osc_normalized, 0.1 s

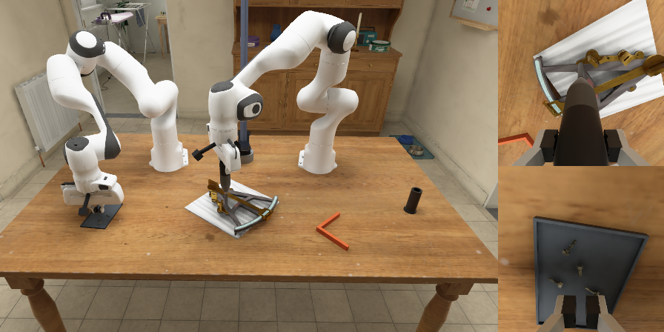R 456 -533 44, -1 0 -100, 5 -100 0, 8. L 449 -55 236, 0 0 -100, -91 -42 0, 37. Camera 1387 28 822, -85 0 -53, -1 100 1

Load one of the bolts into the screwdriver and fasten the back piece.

[0.000, 0.000, 0.000, 0.000, 0.000, 0.000, 0.77, -0.006, -0.007, -0.007, 0.007, -0.006, 0.000, 0.31]
